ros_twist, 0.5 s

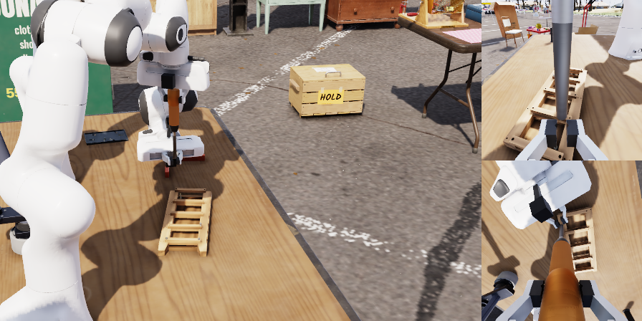R 415 154 323, 0 1 -100, 87 -49 -1, 34. L 415 167 122, 0 -99 -14, -100 0 0, 9. Camera 111 -1511 940, 26 86 -43, 96 -28 2

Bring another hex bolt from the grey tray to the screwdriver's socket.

right_twist: {linear: {x: -0.005, y: -0.025, z: -0.006}, angular: {x: 0.00, y: 0.00, z: 0.00}}
right_gripper: {position: 0.000}
left_twist: {linear: {x: 0.029, y: 0.132, z: -0.011}, angular: {x: 0.26, y: 0.04, z: 0.01}}
left_gripper: {position: 0.014}
